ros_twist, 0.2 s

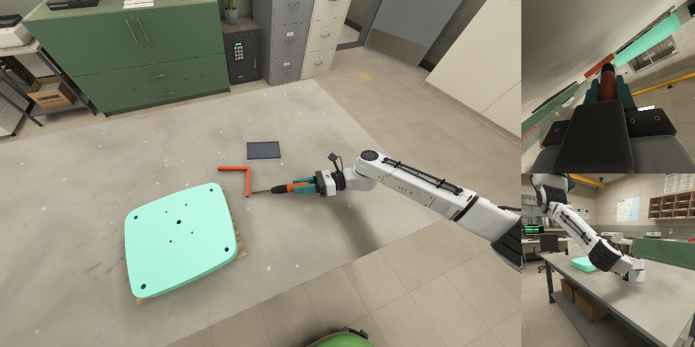R 761 -57 810, 31 91 -27, -81 41 43, 30. Base. Head -20 56. Camera 509 171 1364, 52 -19 -83, -34 -94 0

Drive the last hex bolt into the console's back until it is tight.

twist: {linear: {x: -0.024, y: -0.061, z: 0.021}, angular: {x: 0.00, y: 0.00, z: 0.00}}
gripper: {position: 0.001}
cmd_vel: {linear: {x: 0.000, y: 0.000}, angular: {z: 0.00}}
head: {pan: 0.00, tilt: 0.00}
